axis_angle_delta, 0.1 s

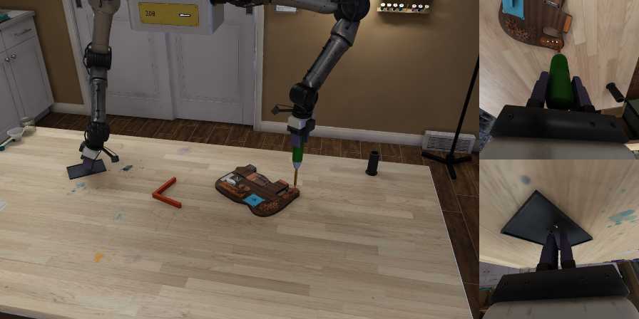R 161 -383 795, 4 -42 -91, 99 12 -1, 8. L 142 472 997, 0 -1 -100, -89 46 0, 37. Base. Camera 1520 552 1780, -83 -18 -53, -21 98 0

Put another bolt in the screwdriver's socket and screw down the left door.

right position: 0.0 0.1 -0.9; rotation: 0.19 -0.87 0.46 0.6; gripper: 0.7
left position: 0.1 0.0 -0.5; rotation: 0.93 -0.36 -0.11 0.1; gripper: 0.0
